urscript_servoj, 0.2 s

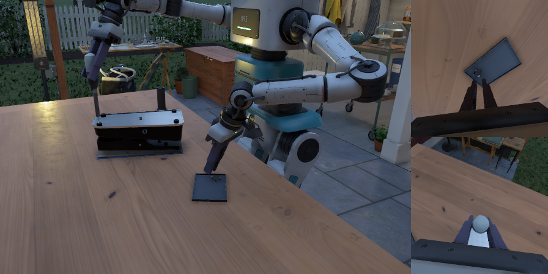R joints 101 1 -93 47 -94 68 -153, 698 20 1048, 47 18 -86, 36 -93 0, 37. L joints 14 72 -32 116 76 -62 155, 400 301 799, 21 -32 -93, 83 56 0, 16. Torso joints 360. Base. Camera 754 1157 1282, -34 -86 -38, -93 37 0
servoj([1.7546, 0.0239, -1.6171, 0.8262, -1.6346, 1.1825, -2.6732]) # right
rq_move(182) # right
servoj([0.2397, 1.2650, -0.5637, 2.0206, 1.3271, -1.0795, 2.7082]) # left
rq_move(224) # left
set_torso([0.360])
set_base([0.000, 0.000, 0.0000])

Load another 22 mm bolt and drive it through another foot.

servoj([1.7533, 0.0300, -1.6186, 0.8363, -1.6372, 1.1800, -2.6683]) # right
rq_move(255) # right
servoj([0.2388, 1.2661, -0.5635, 2.0219, 1.3265, -1.0785, 2.7090]) # left
set_base([0.000, 0.000, -0.0003])
